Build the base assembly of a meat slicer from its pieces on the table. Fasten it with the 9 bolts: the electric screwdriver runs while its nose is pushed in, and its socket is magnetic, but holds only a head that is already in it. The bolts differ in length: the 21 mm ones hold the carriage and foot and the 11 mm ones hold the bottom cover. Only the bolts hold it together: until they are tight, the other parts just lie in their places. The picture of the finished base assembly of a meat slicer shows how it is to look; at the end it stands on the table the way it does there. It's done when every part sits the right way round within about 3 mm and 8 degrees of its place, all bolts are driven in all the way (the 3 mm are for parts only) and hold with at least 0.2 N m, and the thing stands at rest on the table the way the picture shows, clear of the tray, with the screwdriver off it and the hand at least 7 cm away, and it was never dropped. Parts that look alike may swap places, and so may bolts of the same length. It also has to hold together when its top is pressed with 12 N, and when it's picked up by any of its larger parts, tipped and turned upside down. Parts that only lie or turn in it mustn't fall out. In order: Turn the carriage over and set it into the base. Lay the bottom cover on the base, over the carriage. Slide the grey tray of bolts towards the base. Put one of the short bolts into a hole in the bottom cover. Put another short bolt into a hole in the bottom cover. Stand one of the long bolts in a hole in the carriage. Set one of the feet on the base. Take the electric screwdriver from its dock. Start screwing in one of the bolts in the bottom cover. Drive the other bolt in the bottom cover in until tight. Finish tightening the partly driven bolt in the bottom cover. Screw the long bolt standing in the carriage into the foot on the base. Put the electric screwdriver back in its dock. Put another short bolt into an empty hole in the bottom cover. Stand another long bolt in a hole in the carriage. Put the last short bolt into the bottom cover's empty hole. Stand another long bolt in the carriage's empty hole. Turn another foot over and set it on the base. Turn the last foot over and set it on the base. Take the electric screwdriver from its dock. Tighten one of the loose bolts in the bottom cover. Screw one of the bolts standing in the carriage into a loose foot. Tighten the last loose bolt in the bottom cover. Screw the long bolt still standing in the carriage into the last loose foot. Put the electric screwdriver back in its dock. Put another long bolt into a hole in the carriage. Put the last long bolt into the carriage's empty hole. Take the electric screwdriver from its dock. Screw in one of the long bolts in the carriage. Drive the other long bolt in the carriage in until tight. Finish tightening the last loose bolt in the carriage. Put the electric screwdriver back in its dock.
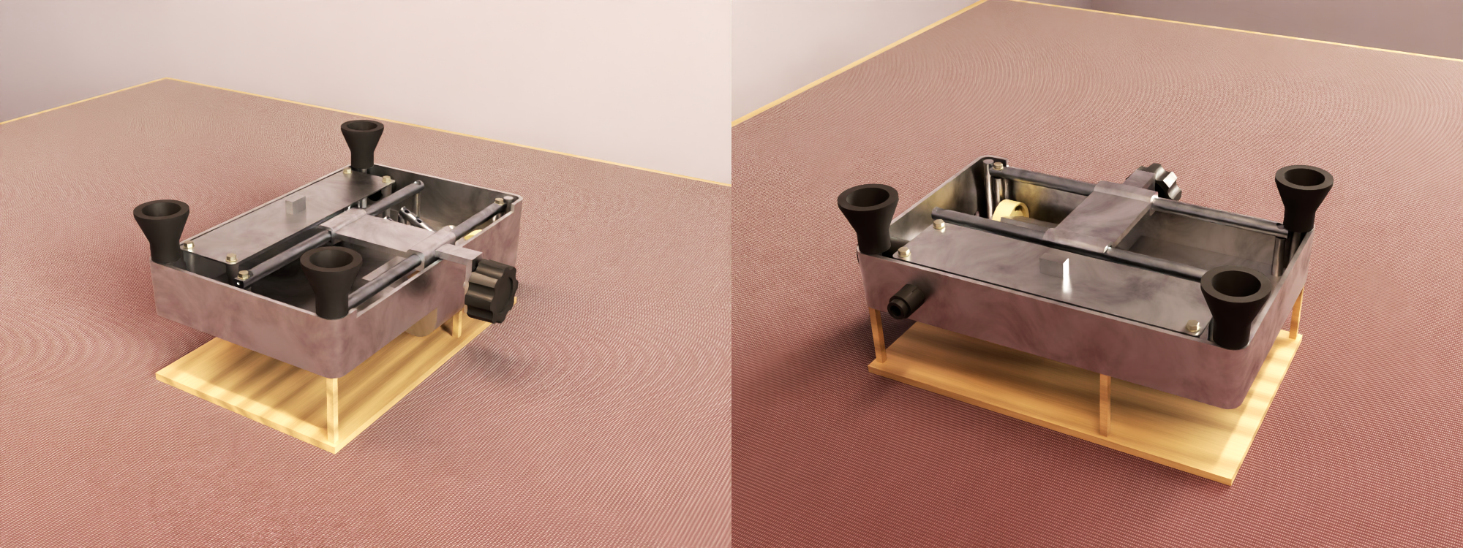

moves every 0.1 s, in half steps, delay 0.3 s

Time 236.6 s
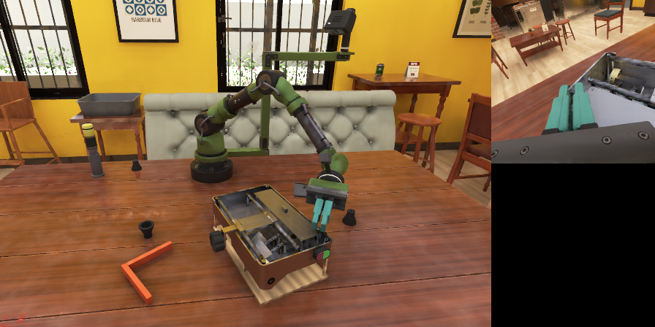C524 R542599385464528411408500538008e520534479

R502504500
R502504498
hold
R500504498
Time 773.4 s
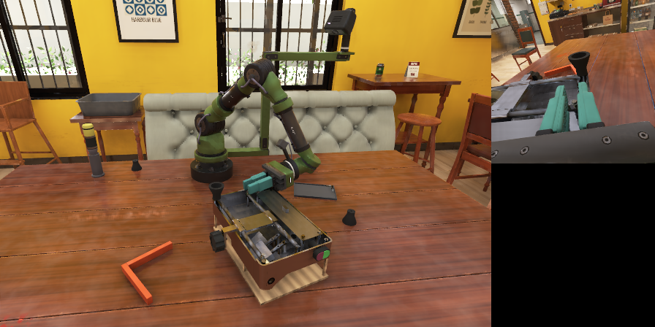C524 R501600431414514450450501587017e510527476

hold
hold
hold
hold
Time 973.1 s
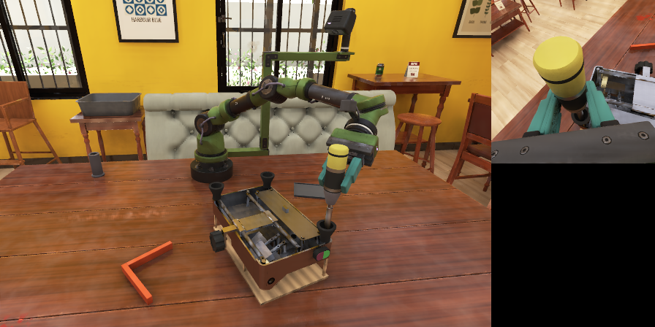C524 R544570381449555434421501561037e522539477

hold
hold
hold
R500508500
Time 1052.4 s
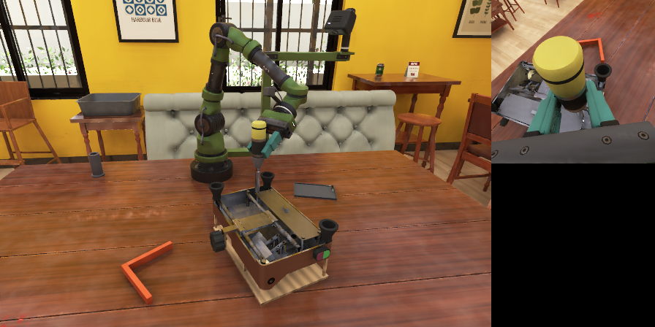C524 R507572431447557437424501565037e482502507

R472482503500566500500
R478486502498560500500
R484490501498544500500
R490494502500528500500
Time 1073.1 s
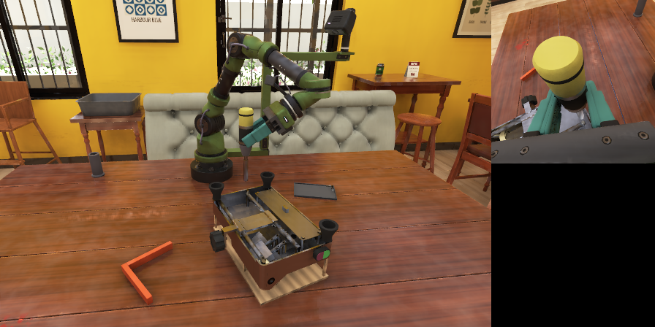C524 R499564432419558490488500599037e497509494

R508532500
R506530501
R504520501
R502510502
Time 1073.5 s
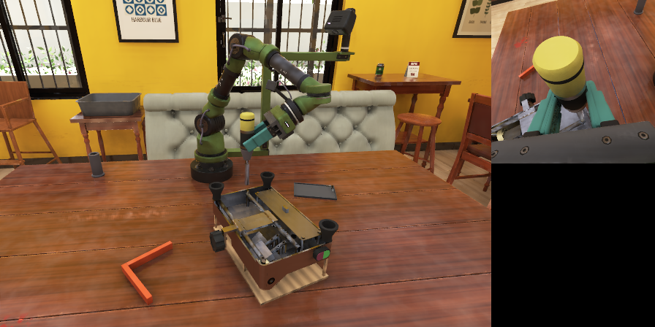C524 R500568432419557490488500599037e498510494

R502506502
R500504500
R500504500
R500504502
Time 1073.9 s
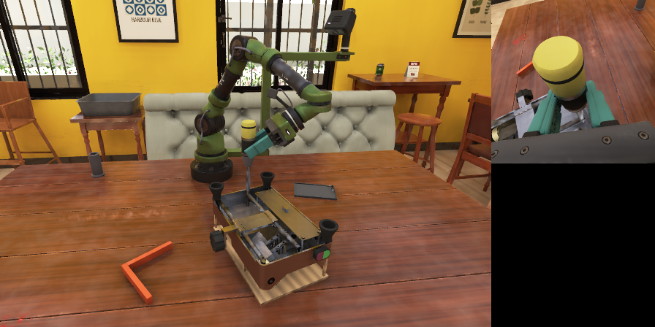C524 R501573432419557490488500599037e499511492

hold
hold
hold
hold
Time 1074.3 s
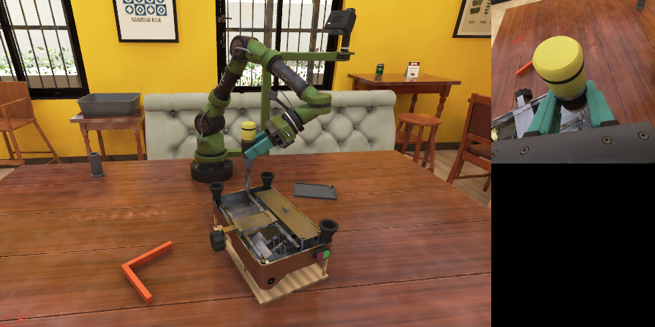C524 R501574432419557489488501599037e499511492

hold
R500500500502494500500
R502500498502480500500
R502500498500470500500
R502500500500466500500
R500500498500466500500
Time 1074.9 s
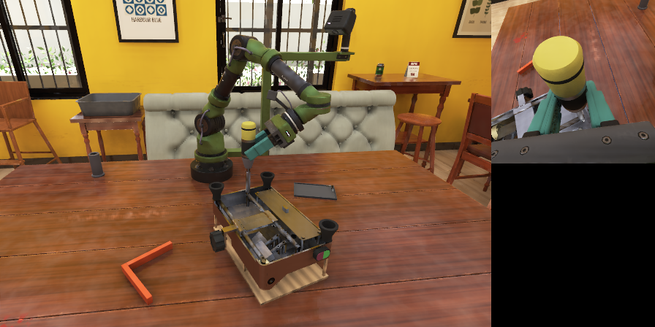C524 R500574432419557486484501599037e499511493

R500502498500466500500
R500502498500466500500
R502500498500468502500
R502500498500468502500
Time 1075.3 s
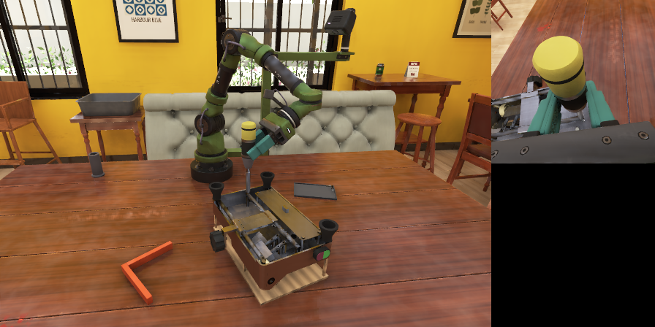C524 R501574431426557466458501591037e493507498

R500500500500466500500
R500500500500466500500
R500500500500468500500
R500500498502468502500
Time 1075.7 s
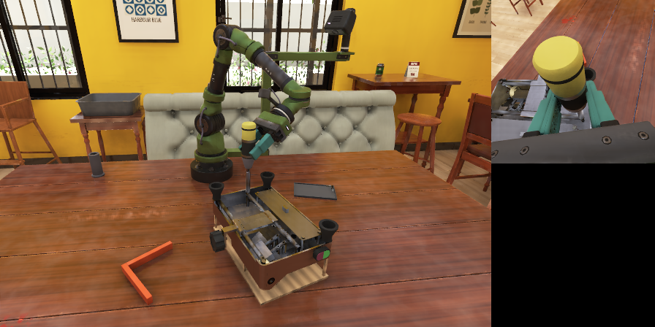C524 R501574431437557447436500577037e486503503

R500500498502466502500
R500500500500468500500
R500500500500468500500
R500498500500474502500
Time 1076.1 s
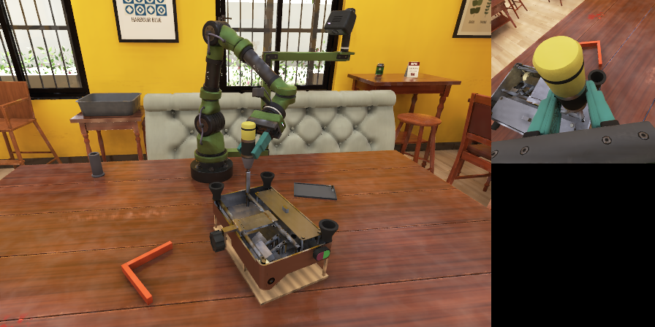C524 R501574431453557433418500558037e477501509

R500494500500488502500
R500482498
R499464496
R499458494500500500500
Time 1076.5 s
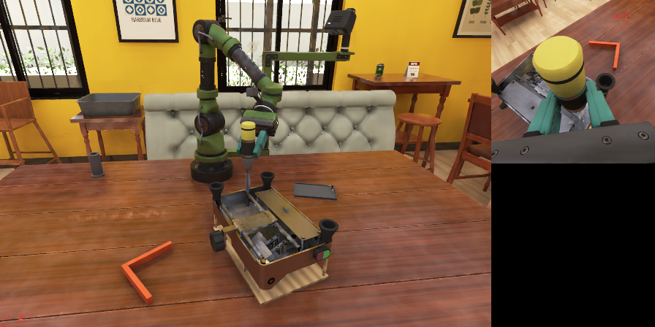C524 R501574431468557424408501539037e468500515

R498462492
R498474492
R499486496
hold
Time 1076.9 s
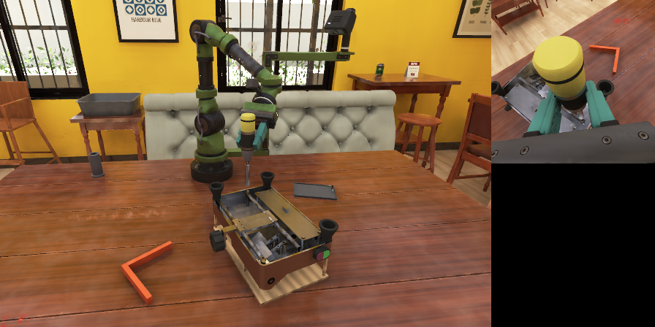C524 R501567430468558425408500539037e465500517

hold
hold
hold
hold
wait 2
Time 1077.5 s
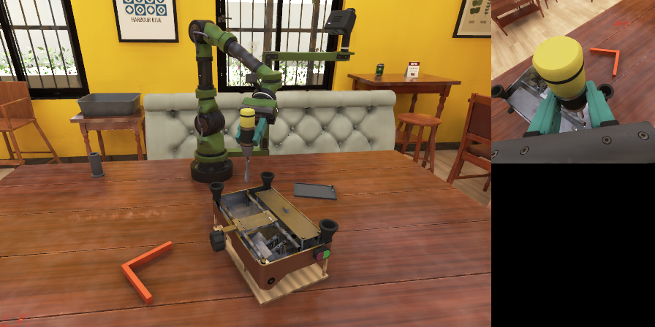C524 R501565429468557425408500539037e464500518

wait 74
R500500500500502500500
R498500500500510500500
R498498500498524500500
R496498501498544500500
R493498503500560500500
R493500505500572500500
R493500505500580500500
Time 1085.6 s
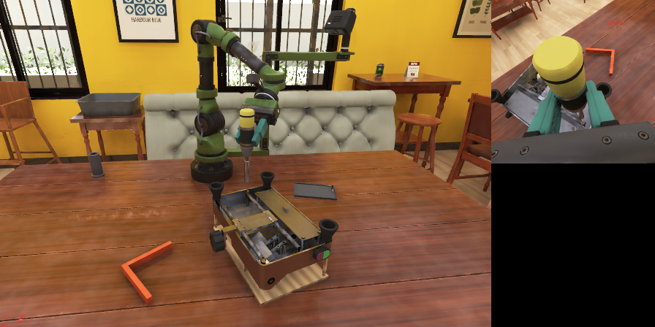C524 R500565429462557428412500547037e467500515

R495500507500578502500
R500498508500568502500
R499500506500548500500
R500500500500498500500
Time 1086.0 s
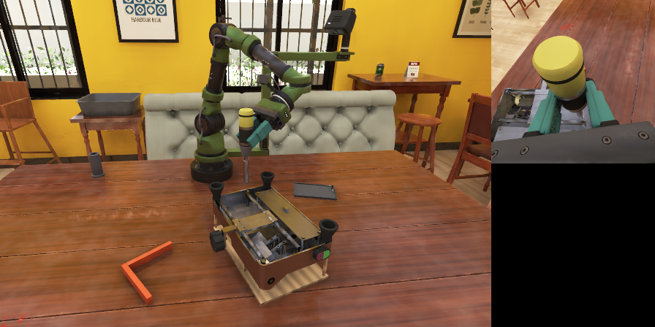C524 R499565430430558458449500586037e485503503

hold
hold
hold
hold
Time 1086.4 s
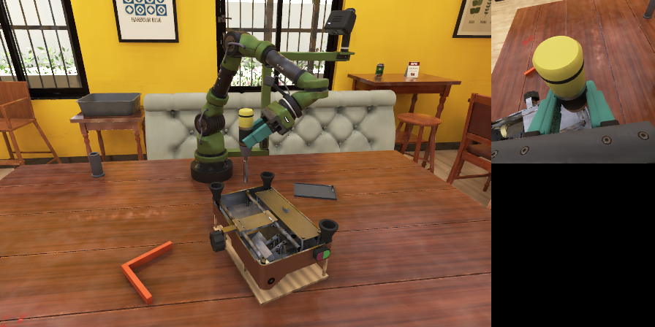C524 R499565431421558480476500597037e493507496

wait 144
R500498500500502500500
R500498502500508500500
R500498502500512502500
R500498502498514502500
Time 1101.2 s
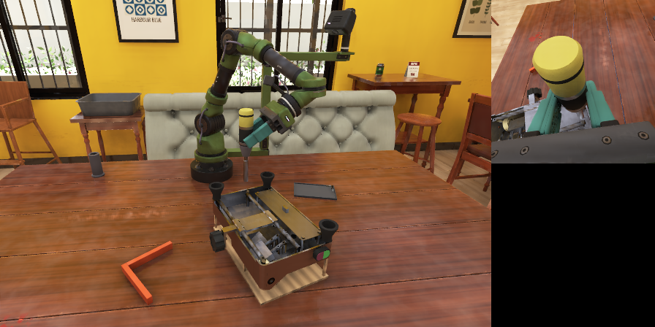C524 R499565431421558478473500596037e492507496

R498498502498514500500
R498498502500512500500
R500498500500510502500
hold
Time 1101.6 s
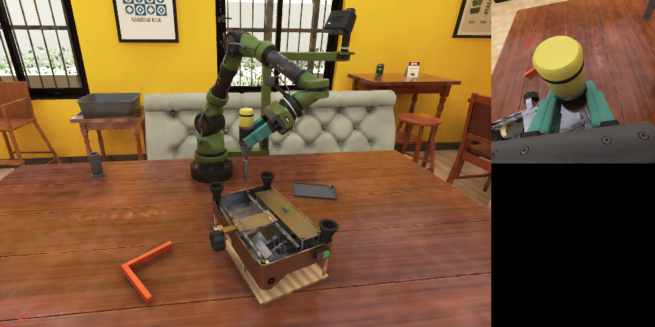C524 R499565432419557485482500598037e494508495

R500498500500500500500
hold
hold
hold
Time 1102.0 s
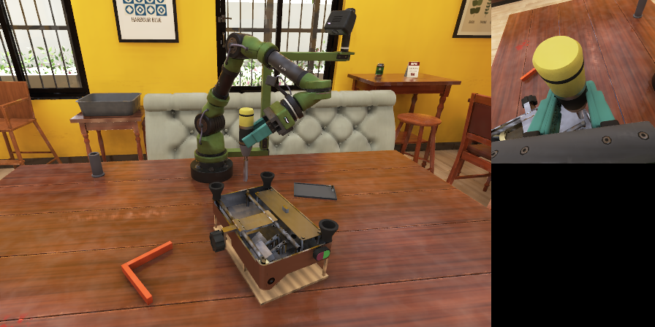C524 R499564432418557490487500599037e496509493

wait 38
R502502500
R504510501
R506520501
R508530500
R508532500
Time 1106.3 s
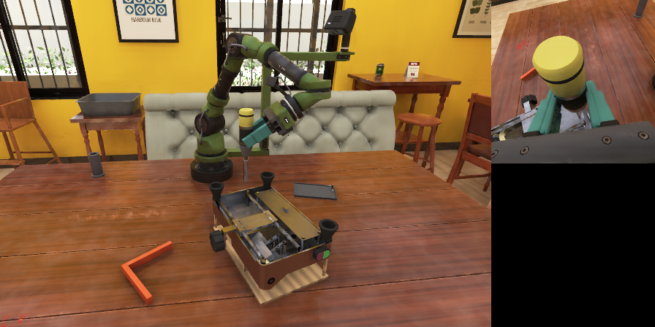C524 R499565432419557489487500599037e496509493

R504522501
R502512500
R502506500
R500506500
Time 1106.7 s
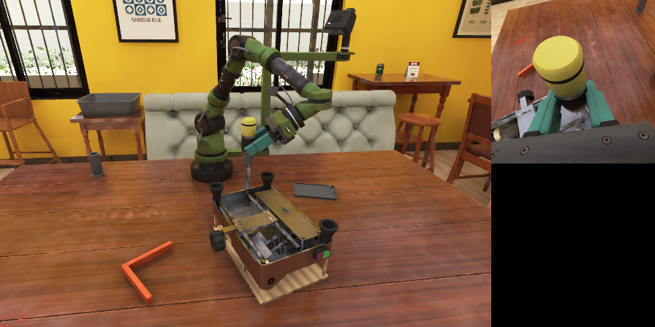C524 R501571432419557489487500599037e498511491

R500506502
R500506502
hold
R500502500
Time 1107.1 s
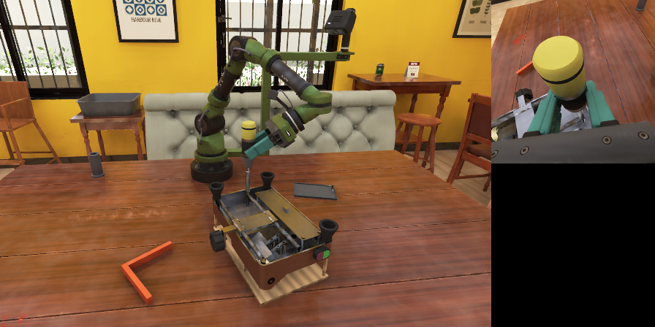C524 R501573432419557490487500599037e498511491

hold
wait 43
R500500500500494500500
R500500498500482500500
R500500498500470500500
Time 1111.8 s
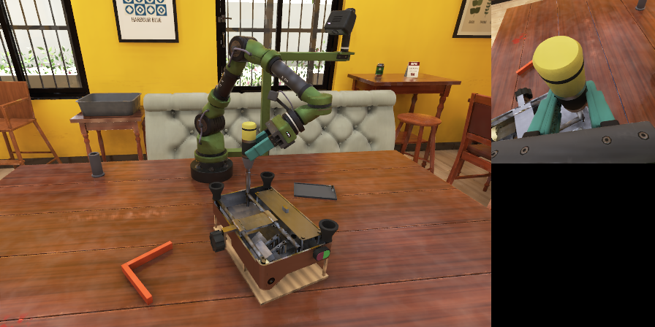C524 R501574432419557489487500599037e498511491

R500500498500466500500
R500500498500466500500
R500500500500468500500
R502500500500468500500
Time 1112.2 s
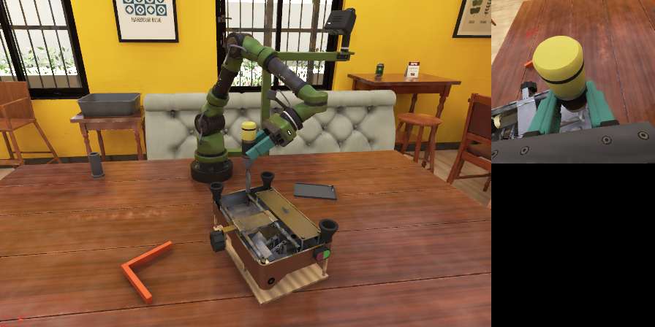C524 R501574431422557476471500596037e495509494

R502500500500468500500
R502500500500466500500
R502500498500466500500
R500500498500468500500
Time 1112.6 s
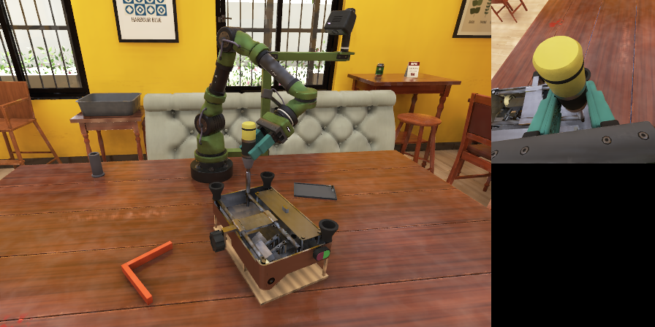C524 R501574431430557457447500585037e489505499

R500500498500468500500
R500500498500466500500
R502500498500466500500
R502500498500468502500
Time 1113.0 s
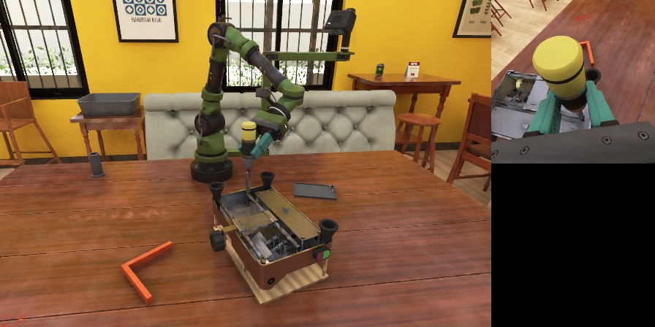C524 R501574431444557440427500568037e481502506

R502500500500468502500
R500500500498466500500
R500500500498466500500
R500500498500468500500
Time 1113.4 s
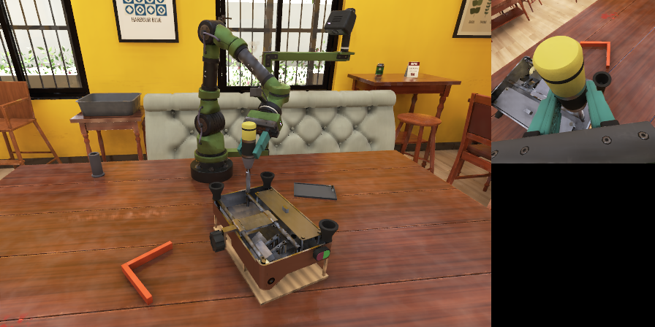C524 R502574430461557428412500547037e472500512

R500500498500468500500
R500500500500472500500
R500498500
R500492500498496502500
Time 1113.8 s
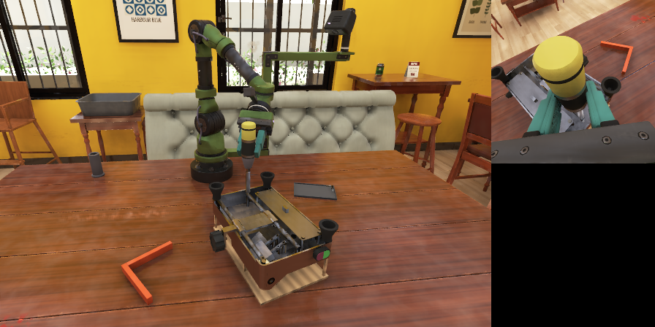C524 R502574430482557420403500523037e463500519

R500484500
R500472498
R499464496
R498464492
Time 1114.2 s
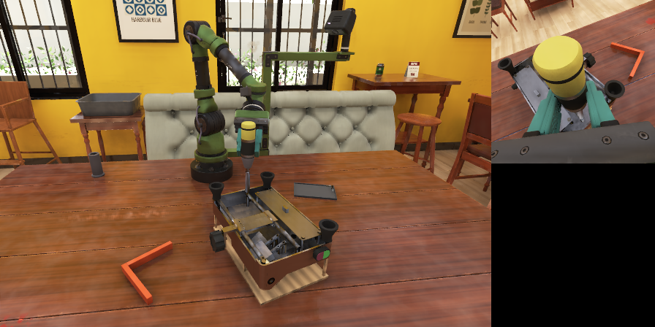C524 R502573430490557419401500513037e459500522

R498470492
R499480494
hold
R500496500
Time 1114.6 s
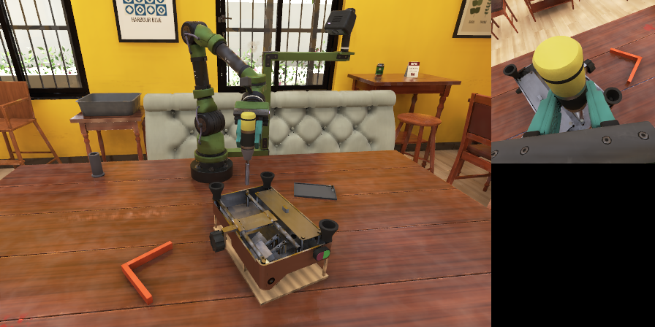C524 R501566429489557419401500513037e456501525

hold
hold
hold
hold
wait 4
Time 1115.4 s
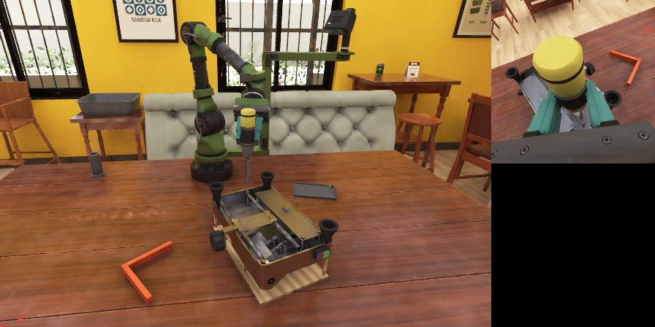C524 R501564429489557419401500513037e456501525

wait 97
R500498500500506500500
R500498500500516500500
R498498498500532500500
R494498499500550500500
R492498502498566500500
R493498503498578500500
R493502505500580500500
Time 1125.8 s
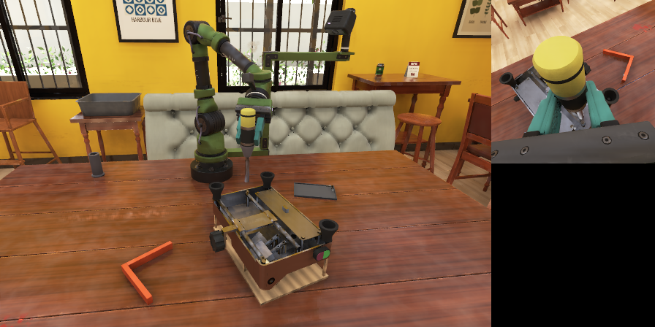C524 R501564429479557421403500526037e460500522

R495500507500574500500
R497498507500560500500
R499500506500542500500
R500500502498524500500
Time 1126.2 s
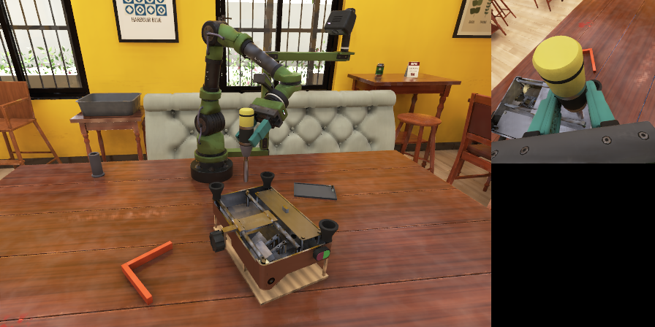C524 R499564429440557445432500573036e478501507

R500498502498510500500
hold
R500498500
hold
